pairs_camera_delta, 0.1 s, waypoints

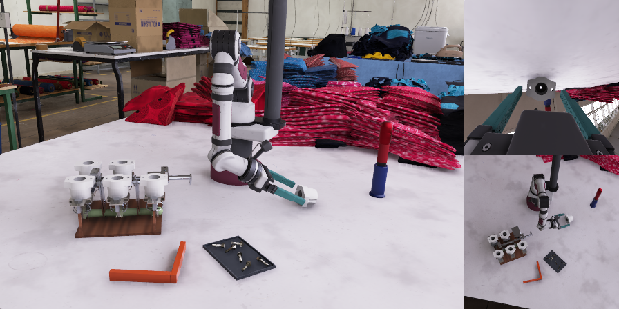R 176 105 1196, 84 40 38, -18 -45 87, 80. Camera 495, 3 -95 -30

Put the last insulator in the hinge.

position x=+16 y=+9 z=+7 rotation rx=-0.1 ry=-0.1 rz=+0.4
